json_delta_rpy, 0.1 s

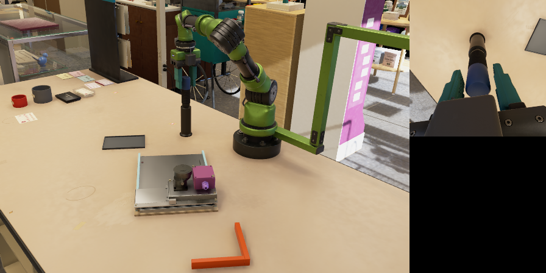R 123 -248 201, 0 0 -100, 98 -18 0, 46. Camera 991 820 658, -60 -67 -44, -75 66 2

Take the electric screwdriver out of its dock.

{"arm": {"position": {"x": -0.1, "y": -0.1, "z": -8.6}}}
